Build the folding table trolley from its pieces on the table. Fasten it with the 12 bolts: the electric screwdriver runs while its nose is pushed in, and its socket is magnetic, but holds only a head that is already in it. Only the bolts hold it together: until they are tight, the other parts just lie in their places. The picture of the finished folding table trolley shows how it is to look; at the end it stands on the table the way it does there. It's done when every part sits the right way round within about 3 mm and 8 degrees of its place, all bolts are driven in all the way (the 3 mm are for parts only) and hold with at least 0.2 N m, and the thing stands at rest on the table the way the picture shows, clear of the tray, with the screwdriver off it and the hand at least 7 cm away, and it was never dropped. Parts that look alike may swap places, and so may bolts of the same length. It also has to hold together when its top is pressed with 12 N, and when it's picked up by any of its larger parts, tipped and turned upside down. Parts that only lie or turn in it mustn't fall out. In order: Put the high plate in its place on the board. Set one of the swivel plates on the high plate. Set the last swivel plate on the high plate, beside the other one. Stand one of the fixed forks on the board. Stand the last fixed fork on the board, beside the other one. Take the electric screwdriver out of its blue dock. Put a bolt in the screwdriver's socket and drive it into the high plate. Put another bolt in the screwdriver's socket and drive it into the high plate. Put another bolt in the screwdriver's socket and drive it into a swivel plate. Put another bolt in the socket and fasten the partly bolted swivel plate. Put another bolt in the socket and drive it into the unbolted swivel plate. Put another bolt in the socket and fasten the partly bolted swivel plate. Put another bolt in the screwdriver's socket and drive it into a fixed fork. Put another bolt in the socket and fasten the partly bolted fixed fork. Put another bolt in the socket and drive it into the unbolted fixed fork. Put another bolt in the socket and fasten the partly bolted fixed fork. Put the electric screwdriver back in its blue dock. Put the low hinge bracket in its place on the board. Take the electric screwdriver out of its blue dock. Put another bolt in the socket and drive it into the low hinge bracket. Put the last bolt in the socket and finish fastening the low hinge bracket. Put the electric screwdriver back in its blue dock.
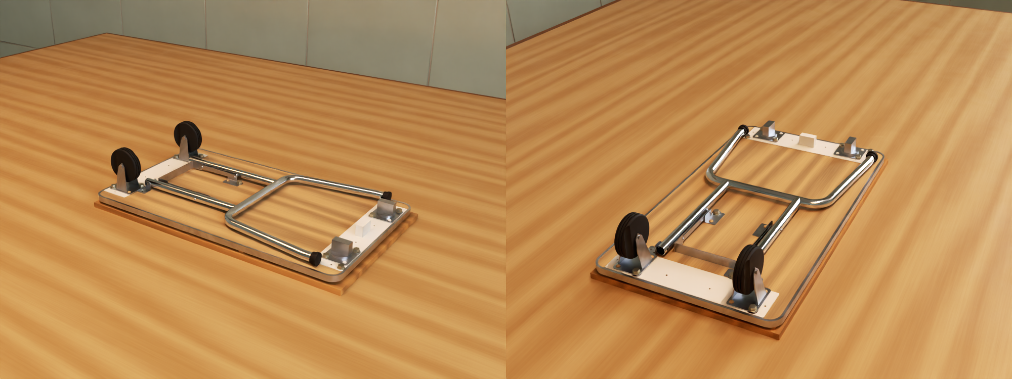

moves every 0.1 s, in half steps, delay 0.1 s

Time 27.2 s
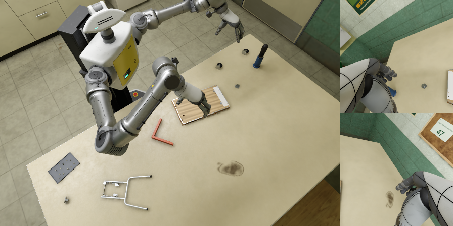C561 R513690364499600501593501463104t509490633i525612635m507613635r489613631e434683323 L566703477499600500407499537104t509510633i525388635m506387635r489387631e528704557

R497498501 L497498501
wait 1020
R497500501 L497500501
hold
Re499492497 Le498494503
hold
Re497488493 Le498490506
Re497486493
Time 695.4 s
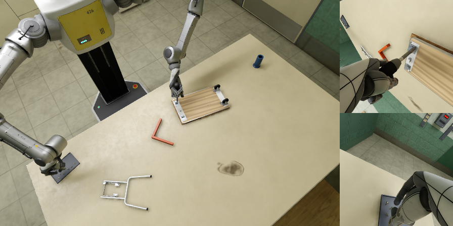C561 R339768314508600494409505458000t518539622i519562624m507547580r489544571e299666360 L509747417573532439567452556000t525419621i525417601m506445588r488458579e523657513

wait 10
L499498502
L499500502
L499502502
L500504504500500500500
L500504504
L501504503499500497500
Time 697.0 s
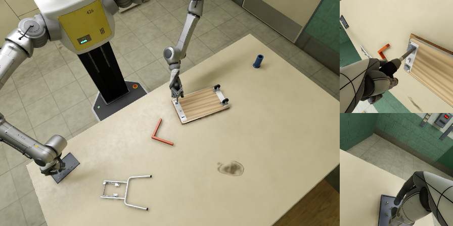C561 R339768314508600494409505458000t518539622i519562624m507547580r489544571e299666360 L509748417573531439567452556000t525419621i525417601m506445588r488458579e523658513

L500506500
R502498501
L502504501
L502504504m500501496
hold
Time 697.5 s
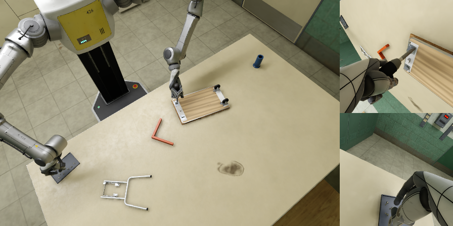C561 R339768314508600494409505458000t518539622i519562624m507547580r489544571e299666360 L509748416573531439567451556000t525419621i525417601m506445588r488458579e523658513

hold
L500504504
L501504503
Lr500499495
hold
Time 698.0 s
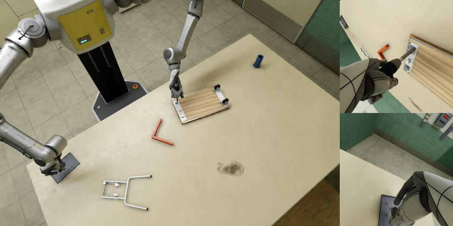C561 R339768314508600494409505458000t518539622i519562624m507547580r489544571e299666360 L509748417573531439567451556000t525419621i525417601m506446588r488458579e523659513

L502504504
hold
L501504506
hold
L501504503
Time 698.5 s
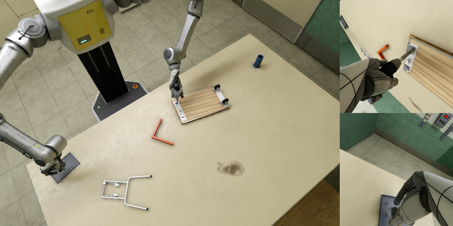C561 R339768314508600494409505458000t518539622i519562624m507547580r489544571e299666360 L509749417573531439567451556000t525419621i525417601m506446588r488458579e523659513

L502506501
hold
hold
hold
L502506504498500496500
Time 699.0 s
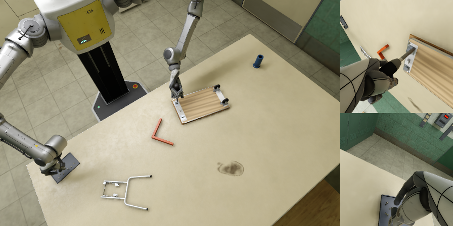C561 R339768314508599494409505458000t518539622i519562624m507547580r489544571e299666360 L509749417573531439567451556000t525419621i525417601m506446588r488458579e523659513

hold
hold
hold
hold
L501506503
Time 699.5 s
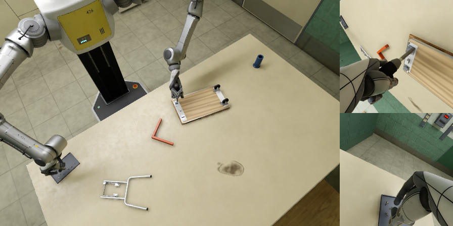C561 R339768314508599494409505458000t518539622i519562624m507547580r489544571e299666360 L509749417573531439567451556000t525419621i525417601m506446588r488458579e523659513

hold
hold
hold
hold
L502502504
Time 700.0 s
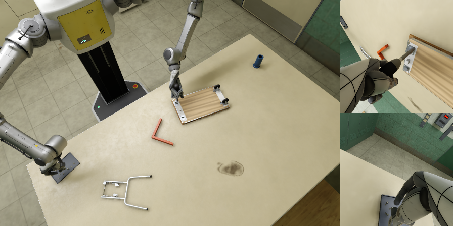C561 R339768314508600494409505458000t518539622i519562624m507547580r489544571e299666360 L509749417573531439567451556000t525419621i525417601m506446588r488458579e523660513

L502498504500500500500
L501496503
L501498503500500500500
hold
hold
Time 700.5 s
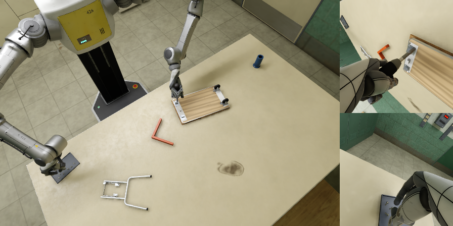C561 R339768314508600494409505458000t518539622i519562624m507547580r489544571e299666360 L509749417573532439568452556000t525419621i525417601m506446588r488458579e523659513

L498502503498500496500
L498506503
L501508503499500497500
L501508503
hold
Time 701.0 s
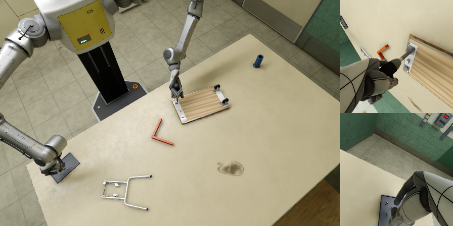C561 R339768314508599494409505458000t518539622i519562624m507547580r489544571e299666360 L509749417573531439567451556000t525419621i525417601m506446588r488458579e524659513

hold
Lr500499495
hold
hold
hold
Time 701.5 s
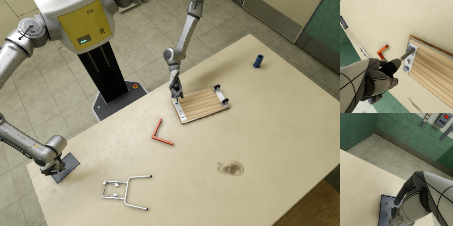C561 R339768314508600494409505458000t518539622i519562624m507547580r489544571e299666360 L509749417573531439567451556000t525419621i525417601m506446588r488458579e523660513

hold
hold
hold
hold
hold
